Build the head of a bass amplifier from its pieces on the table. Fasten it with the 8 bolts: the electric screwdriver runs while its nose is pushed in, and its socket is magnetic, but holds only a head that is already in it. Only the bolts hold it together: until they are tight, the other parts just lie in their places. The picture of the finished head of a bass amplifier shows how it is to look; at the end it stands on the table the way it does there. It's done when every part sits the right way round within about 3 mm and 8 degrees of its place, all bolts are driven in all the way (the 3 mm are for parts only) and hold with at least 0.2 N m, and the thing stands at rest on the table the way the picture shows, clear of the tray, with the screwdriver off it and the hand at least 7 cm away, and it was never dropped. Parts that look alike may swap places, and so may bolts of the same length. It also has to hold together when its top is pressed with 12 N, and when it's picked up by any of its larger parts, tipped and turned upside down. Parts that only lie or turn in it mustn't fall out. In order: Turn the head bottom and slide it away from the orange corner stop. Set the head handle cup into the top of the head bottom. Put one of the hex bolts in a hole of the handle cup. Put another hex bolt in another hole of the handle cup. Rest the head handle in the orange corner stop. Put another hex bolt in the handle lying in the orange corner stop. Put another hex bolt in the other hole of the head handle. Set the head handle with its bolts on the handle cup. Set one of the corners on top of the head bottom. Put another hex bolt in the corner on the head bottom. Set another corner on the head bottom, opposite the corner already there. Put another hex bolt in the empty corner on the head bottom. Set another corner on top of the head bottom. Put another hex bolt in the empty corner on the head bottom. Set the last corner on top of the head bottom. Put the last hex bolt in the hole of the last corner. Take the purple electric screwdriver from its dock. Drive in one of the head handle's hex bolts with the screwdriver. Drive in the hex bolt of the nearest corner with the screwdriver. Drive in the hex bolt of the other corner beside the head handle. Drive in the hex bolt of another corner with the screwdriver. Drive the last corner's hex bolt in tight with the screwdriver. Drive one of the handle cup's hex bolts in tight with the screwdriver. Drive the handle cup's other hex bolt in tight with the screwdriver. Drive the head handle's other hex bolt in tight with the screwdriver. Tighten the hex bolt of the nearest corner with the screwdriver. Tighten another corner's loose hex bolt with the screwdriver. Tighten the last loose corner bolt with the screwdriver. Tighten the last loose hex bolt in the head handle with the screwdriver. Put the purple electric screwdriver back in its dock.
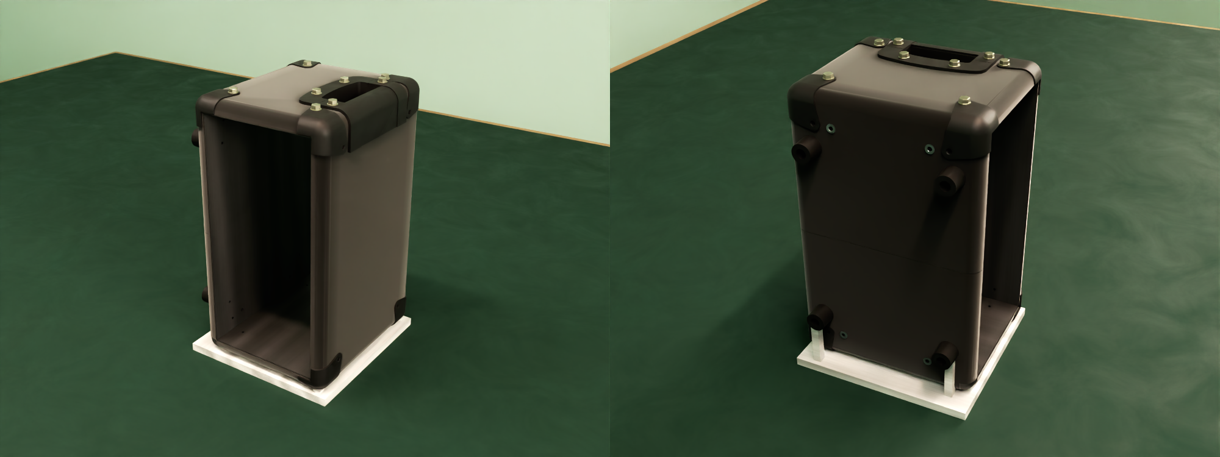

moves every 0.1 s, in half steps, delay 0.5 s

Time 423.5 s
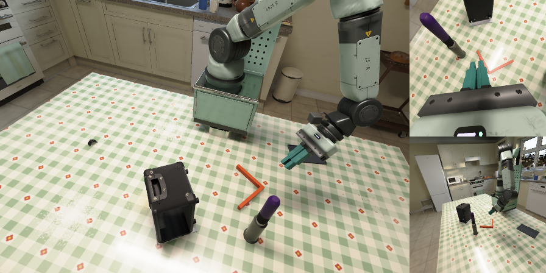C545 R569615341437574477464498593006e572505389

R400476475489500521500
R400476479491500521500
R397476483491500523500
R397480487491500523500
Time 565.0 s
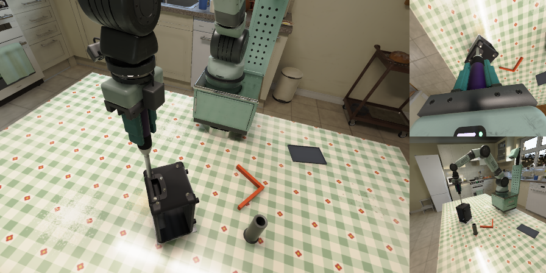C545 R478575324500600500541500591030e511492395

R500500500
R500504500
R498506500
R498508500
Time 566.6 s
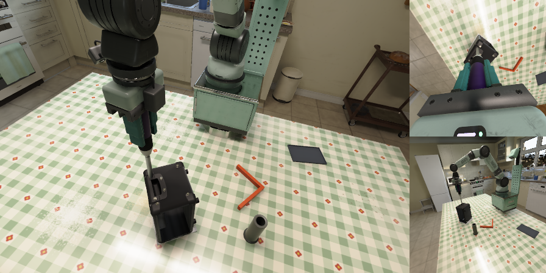C545 R478576324500600501541499591030e509492395

hold
hold
hold
hold
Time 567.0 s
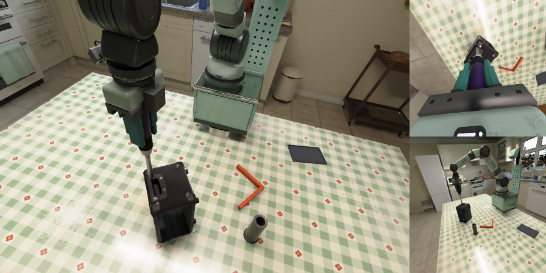C545 R478576324500600501541499591030e509492395

hold
hold
hold
hold
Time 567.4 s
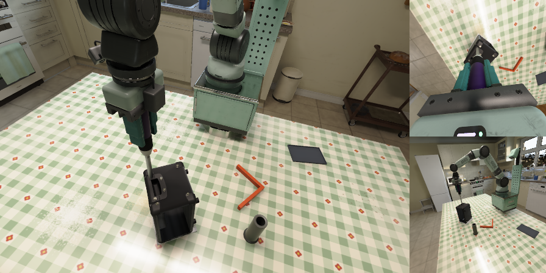C545 R478576324500600501541499591030e508492396

hold
hold
hold
hold
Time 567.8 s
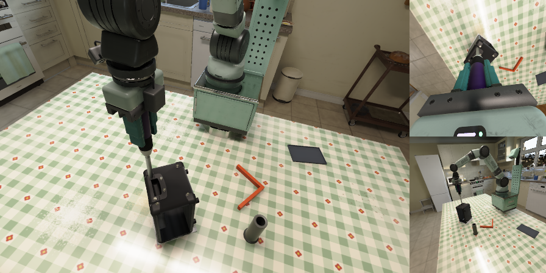C545 R478576324500600501541499591030e508492396

hold
hold
hold
hold
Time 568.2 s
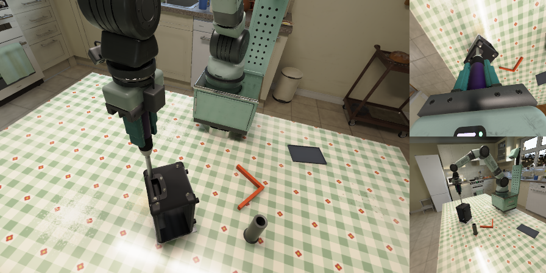C545 R478576324500600501541499591030e508492396

hold
hold
hold
hold
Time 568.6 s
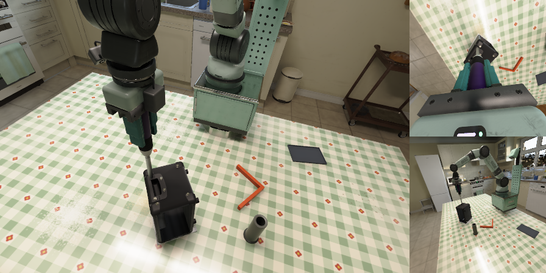C545 R478577324500600501541499591030e508492396

hold
hold
hold
hold
hold
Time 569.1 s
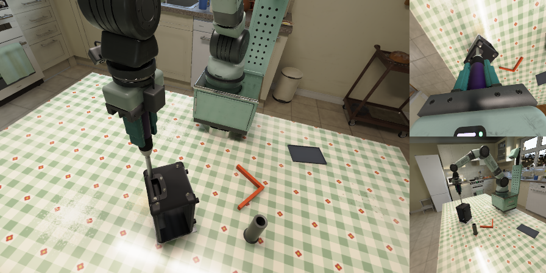C545 R478577324500600501541499591030e508492396

hold
hold
hold
hold
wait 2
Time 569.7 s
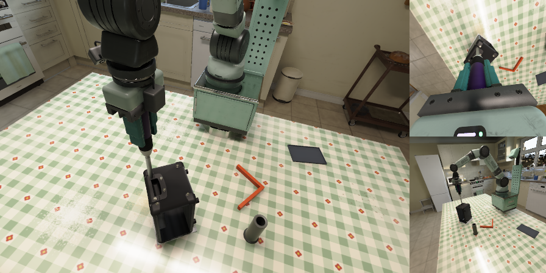C545 R478577324500600501541499591030e508492396

hold
hold
hold
hold
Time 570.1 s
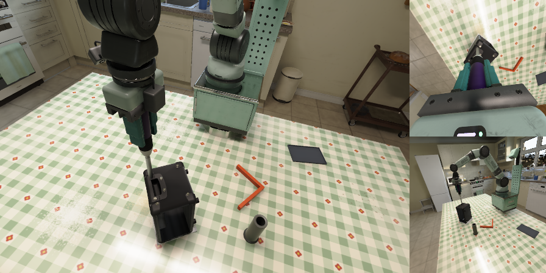C545 R478577324500600501541499591030e508492396

hold
hold
hold
hold
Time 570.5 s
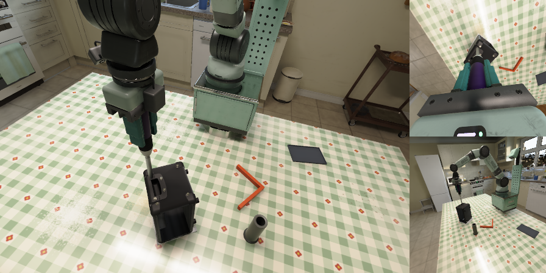C545 R478577324500600501541499591030e508492396

hold
hold
hold
hold
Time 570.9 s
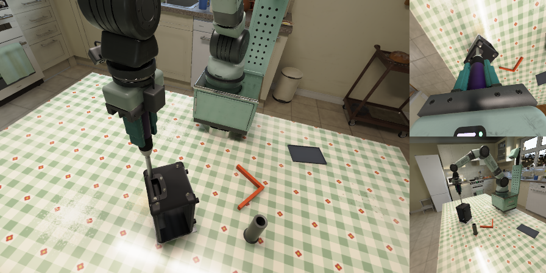C545 R478577324500600501541499591030e508492396

hold
hold
hold
hold
hold
